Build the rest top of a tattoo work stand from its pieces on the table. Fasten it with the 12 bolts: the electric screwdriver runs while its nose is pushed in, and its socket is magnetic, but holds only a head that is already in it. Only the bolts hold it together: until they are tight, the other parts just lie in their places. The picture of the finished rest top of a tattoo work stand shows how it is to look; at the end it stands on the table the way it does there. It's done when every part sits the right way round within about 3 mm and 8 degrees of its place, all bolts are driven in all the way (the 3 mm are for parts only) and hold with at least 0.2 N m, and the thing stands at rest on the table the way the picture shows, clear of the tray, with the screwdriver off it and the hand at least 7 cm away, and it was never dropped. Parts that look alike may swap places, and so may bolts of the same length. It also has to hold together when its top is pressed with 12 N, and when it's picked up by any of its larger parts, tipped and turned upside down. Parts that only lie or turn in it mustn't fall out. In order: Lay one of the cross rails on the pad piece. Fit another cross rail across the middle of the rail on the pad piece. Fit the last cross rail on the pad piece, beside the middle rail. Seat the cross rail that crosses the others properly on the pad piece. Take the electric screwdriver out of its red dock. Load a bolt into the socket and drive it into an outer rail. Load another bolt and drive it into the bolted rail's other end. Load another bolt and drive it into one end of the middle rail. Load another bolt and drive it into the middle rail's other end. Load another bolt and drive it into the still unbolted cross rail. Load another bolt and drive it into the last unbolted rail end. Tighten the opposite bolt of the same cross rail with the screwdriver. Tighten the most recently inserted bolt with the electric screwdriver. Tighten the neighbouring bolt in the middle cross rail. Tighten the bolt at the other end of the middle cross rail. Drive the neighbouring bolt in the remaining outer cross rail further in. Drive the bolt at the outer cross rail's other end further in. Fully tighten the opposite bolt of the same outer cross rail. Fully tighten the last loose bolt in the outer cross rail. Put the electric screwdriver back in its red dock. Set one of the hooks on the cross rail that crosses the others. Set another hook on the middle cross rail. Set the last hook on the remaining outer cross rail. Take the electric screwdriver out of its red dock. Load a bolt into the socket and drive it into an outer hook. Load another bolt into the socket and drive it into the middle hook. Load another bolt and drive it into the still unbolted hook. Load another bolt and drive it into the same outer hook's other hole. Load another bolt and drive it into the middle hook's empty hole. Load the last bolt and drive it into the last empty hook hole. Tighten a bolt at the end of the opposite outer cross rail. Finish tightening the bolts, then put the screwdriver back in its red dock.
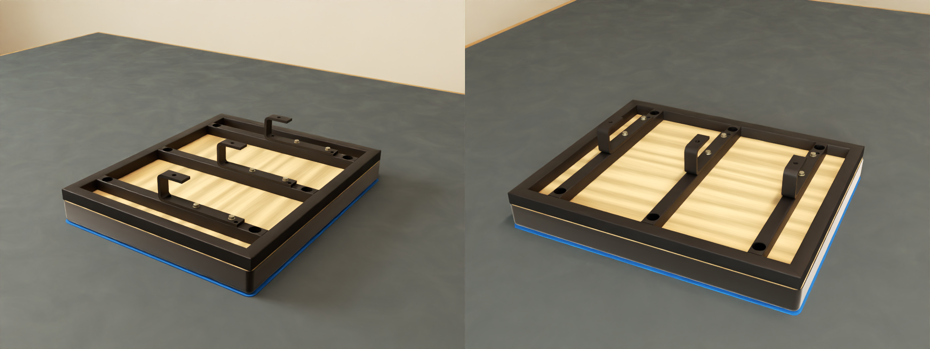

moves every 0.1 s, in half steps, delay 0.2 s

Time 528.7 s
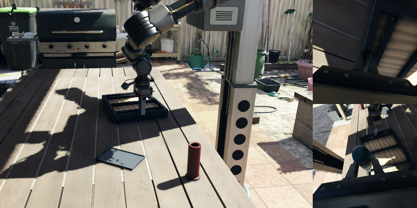C520 R487586634524563426405500470036e477507737 L486625568501600500464500593013e489526514

R502484500
R502486500500502500500
R500490500
hold
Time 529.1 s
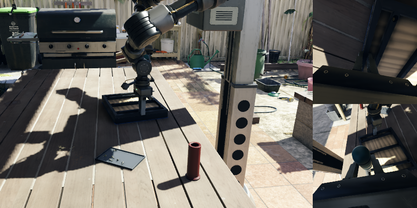C520 R487587634523563426404500471036e477507737 L486626568500600500464500593013e489526514

hold
hold
hold
hold
